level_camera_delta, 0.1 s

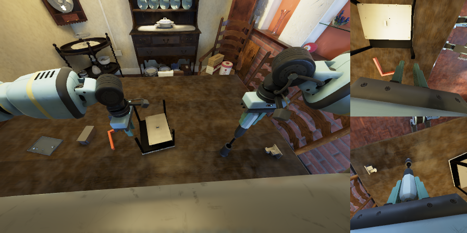R 270 343 265, 0 100 1, -100 0 -4, 33. L -187 416 274, 0 100 0, 6 0 -100, 24. Base. Camera 631, 0 77 64, 100 0 0

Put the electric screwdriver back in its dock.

R499505499501500500489 L500500500
